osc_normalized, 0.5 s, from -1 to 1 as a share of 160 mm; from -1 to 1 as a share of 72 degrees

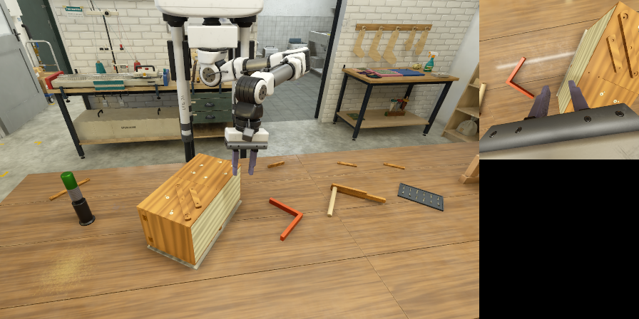R 770 39 983, 15 -9 -98, 5 -99 10, 36. Base. Camera 1326 -65 1380, -83 14 -54, 16 99 2

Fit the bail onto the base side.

[-0.180, 0.694, -0.078, -0.048, -0.122, -0.129, 0.34, 0.000, 0.000, 0.000]
